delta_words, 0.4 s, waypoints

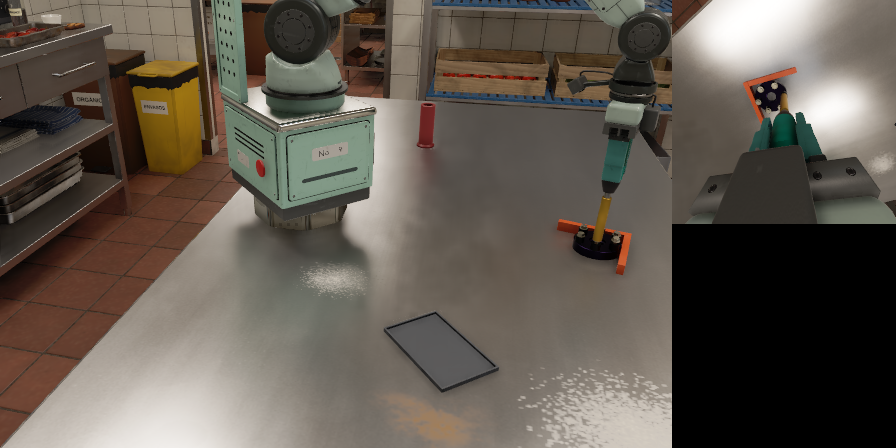R 473 386 944, 1 100 -1, -55 0 -84, 33. Camera 1318, 0 46 89, 100 0 0

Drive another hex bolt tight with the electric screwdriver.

R down 6 tipaway 0 close 33
